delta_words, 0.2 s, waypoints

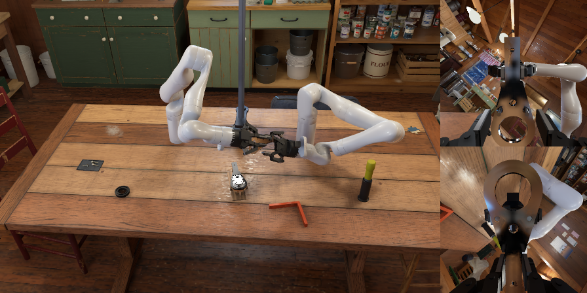R 124 1005 1357, 88 38 28, 4 -66 75, 23. L 154 1067 1410, -86 -42 -29, 5 -64 76, 62. Camera 2060, -2 60 80, 100 4 0

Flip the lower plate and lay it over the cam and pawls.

R left 9 down 7 away 4 tipnear 7 ccw 3 tipleft 2 close 13 L right 19 down 5 away 3 tipright 2
